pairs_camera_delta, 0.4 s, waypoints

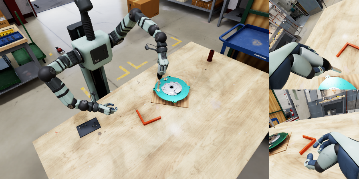R -128 114 1106, 70 -15 69, 66 51 -55, 11, tips 15 23 91, 15 57 92, 6 37 62, -9 34 55. L 160 -111 1033, -3 73 68, -24 -67 70, 27, tips 13 -19 104, 20 -59 105, 5 -58 105, -8 -36 47. Base. Camera 983, -7 -69 -72

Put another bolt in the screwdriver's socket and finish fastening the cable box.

R: position x=-49 y=+24 z=-4 rotation rx=-10.9 ry=-12.0 rz=+2.9 grip=-1 thumb thumb_x=+0 thumb_y=+0 thumb_z=+0 middle middle_x=+0 middle_y=+0 middle_z=+0 ring ring_x=+0 ring_y=+0 ring_z=+0 | L: position x=+51 y=-10 z=+19 rotation rx=-0.1 ry=-0.1 rz=-0.2 grip=-16 thumb thumb_x=+2 thumb_y=-29 thumb_z=-11 index index_x=-2 index_y=+16 index_z=-5 middle middle_x=+0 middle_y=+12 middle_z=-5 ring ring_x=+0 ring_y=+0 ring_z=+0 | base forward=+0 left=+0 turn_left=+0.0
